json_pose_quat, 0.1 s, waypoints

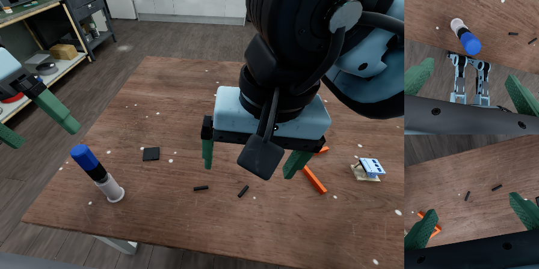R 363 -38 1035, 0 0 -100, 0 100 0, 110. L 370 306 1047, -1 -29 -96, 16 -95 28, 110. Base. Head 8 48. Camera 204 11 1272, 66 9 -74, 14 -99 0
{"right": {"position": [0.363, -0.038, 1.035], "rotation": [0.000, -0.002, -1.000, 0.000], "gripper": 0.110}, "left": {"position": [0.370, 0.306, 1.047], "rotation": [0.143, 0.986, 0.079, -0.018], "gripper": 0.110}, "base": [0.000, 0.000, 0.000], "head": [0.138, 0.839]}

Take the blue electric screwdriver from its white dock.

{"right": {"position": [0.364, -0.038, 1.036]}, "left": {"position": [0.379, 0.296, 1.049], "rotation": [0.092, 0.994, 0.055, -0.014]}, "base": [0.001, -0.001, 0.000], "head": [0.133, 0.841]}
